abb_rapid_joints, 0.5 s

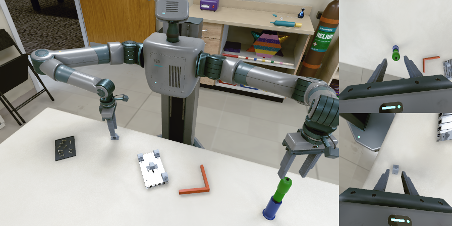R joints 98 47 -106 140 -94 79 -18, 402 -196 59, 0 0 -100, 93 36 0, 44. L joints 106 69 -84 80 -87 112 -143, 560 597 268, 0 -1 -100, 43 -90 1, 62. Torso joints 592. Base. Camera 1135 379 889, -73 -27 -63, -35 94 1
T_ROB_R: MoveAbsJ [98.4,46.7,-106.0,140.3,-94.0,79.0,-18.1], vmax, fine, tool0;
T_ROB_R: g_MoveTo 43.6;
T_ROB_L: MoveAbsJ [106.4,69.3,-84.0,80.2,-87.4,111.7,-142.9], vmax, fine, tool0;
T_ROB_L: g_MoveTo 61.7;
Set_torso [591.5];
Set_base [0.0,0.0,0.0];

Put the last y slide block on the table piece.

T_ROB_R: MoveAbsJ [95.2,46.5,-108.1,139.5,-98.6,77.7,-18.4], vmax, fine, tool0;
T_ROB_L: MoveAbsJ [106.1,69.4,-84.0,80.4,-87.4,111.4,-142.8], vmax, fine, tool0;
Set_torso [594.3];
